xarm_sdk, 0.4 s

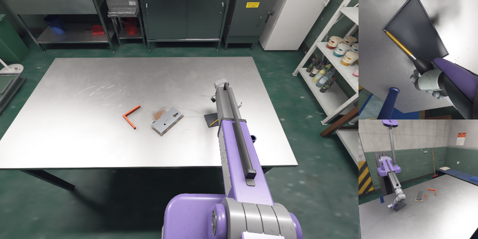R 614 -149 49, -85 -48 -24, 29 -5 -96, 0, tips 36 65 102, 19 31 73, 5 29 74, -8 26 69, -20 27 69. Base. Head 1 55. Camera 29 172 894, 57 1 -82, 2 -100 0
arm.set_servo_cartesian([614.3, -149.4, 49.2, -103.9, 10.3, 116.9])
arm.set_gripper_position(0)
arm.move_thumb(36.3, 65.4, 102.0)
arm.move_index(19.3, 31.5, 73.5)
arm.move_middle(5.5, 28.6, 74.3)
arm.move_ring(-8.1, 26.0, 68.6)
arm.move_little(-20.1, 27.2, 68.8)
base.move(0.0, 0.0, 0.0)
head.move(1.0, 55.0)

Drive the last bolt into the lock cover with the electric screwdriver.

arm.set_servo_cartesian([616.4, -154.2, 52.2, -104.2, 10.2, 117.1])
arm.move_thumb(34.0, 70.5, 99.3)
arm.move_index(20.8, 30.4, 63.5)
arm.move_middle(5.5, 28.5, 74.2)
arm.move_ring(-8.1, 28.0, 51.6)
arm.move_little(-17.2, 27.2, 52.7)
base.move(0.1, 0.0, 0.0)
head.move(0.9, 55.0)
